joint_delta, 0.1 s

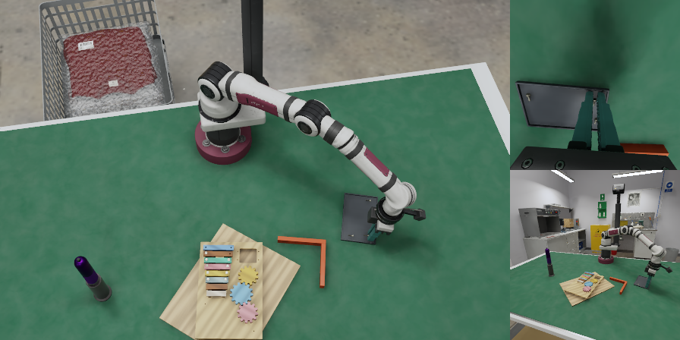R joints -45 70 48 -27 81 131, 381 361 16, -4 -12 -99, 95 -30 0, 6. Camera 978 -49 1504, -50 7 -87, 16 99 -1

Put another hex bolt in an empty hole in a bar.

R500494507500500500494
